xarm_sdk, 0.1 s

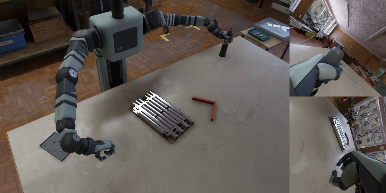R 614 -364 87, 31 12 -94, -18 98 6, 8, tips 14 25 91, 15 54 92, 6 36 63, -9 34 55. L 307 651 147, 71 -70 3, -70 -71 0, 0, tips 29 -51 86, 17 -32 65, 4 -32 66, -8 -27 62. Base. Camera 1101 -505 939, -59 38 -71, 54 84 1
right.set_servo_cartesian([613.6, -363.9, 87.4, 176.1, 19.3, -170.9])
right.set_gripper_position(80)
right.move_thumb(14.2, 24.9, 90.6)
right.move_index(14.6, 54.0, 91.9)
right.move_middle(5.6, 36.1, 62.5)
right.move_ring(-8.7, 33.6, 55.2)
left.set_servo_cartesian([307.3, 651.3, 146.8, -0.2, -88.5, 135.5])
left.set_gripper_position(0)
left.move_thumb(28.7, -51.1, 86.3)
left.move_index(16.7, -32.2, 65.5)
left.move_middle(4.5, -32.0, 65.7)
left.move_ring(-8.0, -27.5, 62.3)
base.move(0.0, 0.0, 0.0)

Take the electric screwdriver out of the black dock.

right.set_servo_cartesian([613.1, -363.9, 87.8, 176.0, 19.3, -171.0])
right.set_gripper_position(82)
right.move_thumb(14.2, 24.3, 90.6)
right.move_index(14.7, 53.5, 91.8)
right.move_middle(5.5, 36.2, 62.3)
right.move_ring(-8.7, 33.6, 55.3)
left.set_servo_cartesian([303.9, 654.4, 145.6, 8.9, -89.4, 126.7])
left.move_thumb(28.7, -60.1, 80.3)
left.move_index(17.8, -39.2, 48.8)
left.move_middle(4.5, -36.0, 47.7)
left.move_ring(-8.0, -35.5, 44.3)
